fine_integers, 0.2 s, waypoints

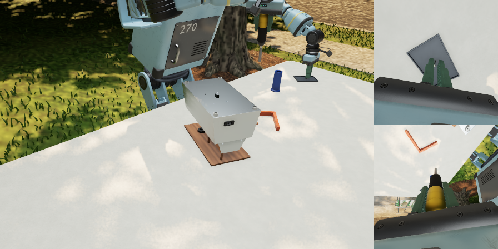R 475 -50 395, -25 44 -86, -87 -49 1, 31. L 371 611 25, 5 0 -100, 11 -99 1, 9. Base. Camera 1072 -947 620, -63 59 -51, 67 74 1
47541,-4982,39461,-24163,14200,6618,3097,37108,61100,2501,31296,1689,822,929,0,0,0

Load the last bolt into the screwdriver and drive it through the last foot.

47549,-4976,39549,-24149,14191,6641,9,37247,61093,2131,31295,1690,821,964,0,9,0
